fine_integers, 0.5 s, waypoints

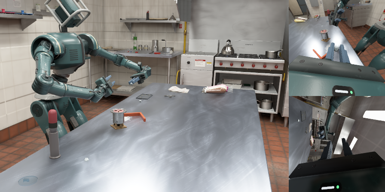R 358 -21 233, -1 97 25, -48 -23 84, 32. L 420 169 189, -19 -95 -23, -92 25 -29, 17. Base. Camera 1100 -1589 553, -31 92 -24, 95 32 1
35813,-2118,23298,-4411,16544,21517,3174,42044,16884,18936,10013,-16922,11612,1686,0,0,0

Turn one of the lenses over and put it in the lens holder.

35817,-2118,23302,-4405,16561,21526,3174,37096,6652,23833,6741,-14903,14353,1247,-1,0,0
